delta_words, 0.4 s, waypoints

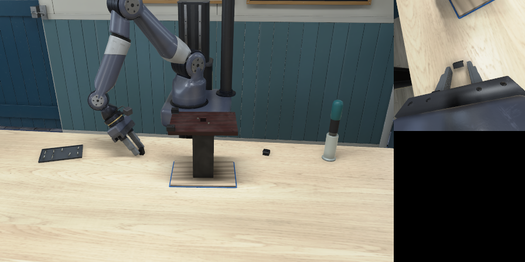R -219 630 1173, 57 81 -12, -21 0 -98, 38. Base. Camera 649, 0 43 90, 100 1 0

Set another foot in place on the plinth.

R down 2 tipright 1 B500500500
